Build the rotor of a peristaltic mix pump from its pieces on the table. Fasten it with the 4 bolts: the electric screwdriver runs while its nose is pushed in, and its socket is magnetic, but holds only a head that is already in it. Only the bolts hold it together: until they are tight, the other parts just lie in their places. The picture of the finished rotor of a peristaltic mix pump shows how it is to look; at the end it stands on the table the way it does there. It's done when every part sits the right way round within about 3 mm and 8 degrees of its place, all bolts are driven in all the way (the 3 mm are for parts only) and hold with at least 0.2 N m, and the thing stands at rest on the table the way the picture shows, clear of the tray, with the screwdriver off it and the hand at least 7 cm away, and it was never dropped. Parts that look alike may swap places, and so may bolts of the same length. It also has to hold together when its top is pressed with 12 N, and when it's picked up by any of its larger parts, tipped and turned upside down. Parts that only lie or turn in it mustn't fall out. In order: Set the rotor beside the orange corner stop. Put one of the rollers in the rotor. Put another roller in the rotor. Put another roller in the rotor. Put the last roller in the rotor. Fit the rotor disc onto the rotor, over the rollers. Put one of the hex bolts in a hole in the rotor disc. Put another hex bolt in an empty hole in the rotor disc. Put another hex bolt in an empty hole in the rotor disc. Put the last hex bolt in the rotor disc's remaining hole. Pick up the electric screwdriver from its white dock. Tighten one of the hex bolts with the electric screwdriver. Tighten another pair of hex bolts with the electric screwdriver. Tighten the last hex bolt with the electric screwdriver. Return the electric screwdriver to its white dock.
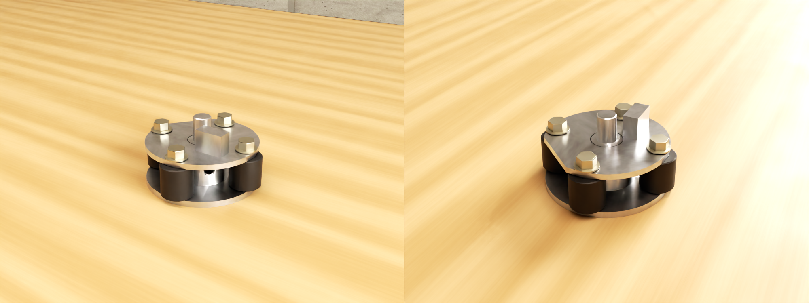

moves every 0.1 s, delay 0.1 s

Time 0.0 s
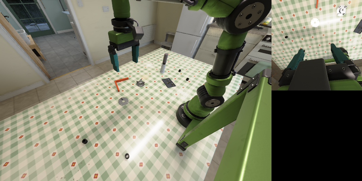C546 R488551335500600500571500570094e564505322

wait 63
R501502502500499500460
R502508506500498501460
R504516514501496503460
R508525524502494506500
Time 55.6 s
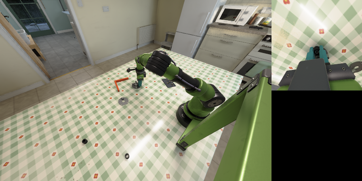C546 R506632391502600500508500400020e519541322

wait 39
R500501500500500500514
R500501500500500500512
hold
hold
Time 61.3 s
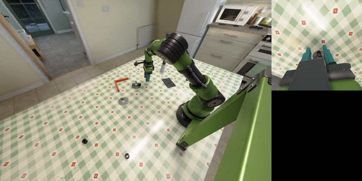C546 R525617394501600500521500402042e532525325

R550493509500490500500
R549495509499490500500
R547497509499490499500
R548498509500490499500
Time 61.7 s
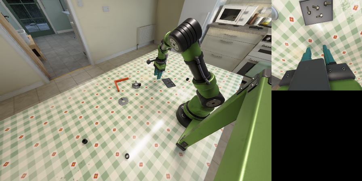C546 R547614399501600500536500407042e541518332

R550498509500490500500
R551499509500490500500
R552500507500490500500
R552501507500490500500
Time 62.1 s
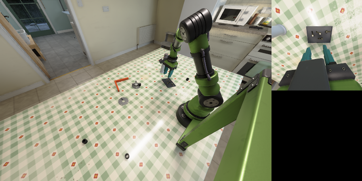C546 R569614403500600500549500413042e551515341

R551502508500490500500
R552503509500491500500
R553505508500491500500
R552506508500490499500
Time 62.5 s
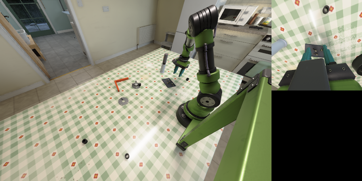C546 R591615407500600500561500421042e561515352

R549505508500490499500e520508526
R542505507500492500500
R533506505500493500500
R522508504501495500500
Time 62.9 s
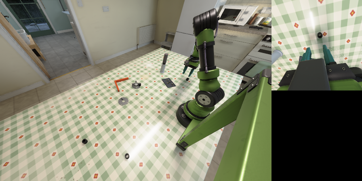C546 R611617411500600499572500430042e569518362

R513511503501497500500
R506512502
R501511501
R500506500
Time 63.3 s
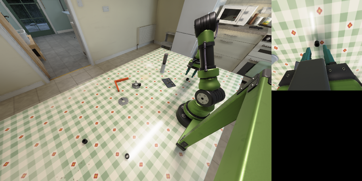C546 R616622412500600500574500433042e572521366

hold
hold
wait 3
R500501500
hold
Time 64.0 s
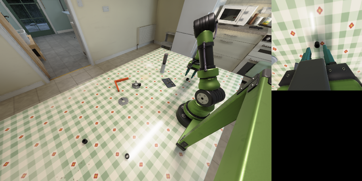C546 R616623412500600500574500433042e572521366

hold
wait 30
R500501500
R501506500
R502513499
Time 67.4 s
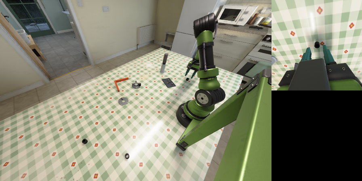C546 R616624412500600500574500433042e572521367

R502517499
R501517500
R499513500
R499508500
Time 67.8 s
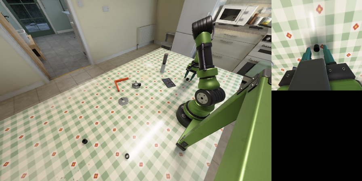C546 R617631412500600500574500433042e573524370

hold
hold
R500500500500500500460
R500500500500500500460
R500500500500500500460
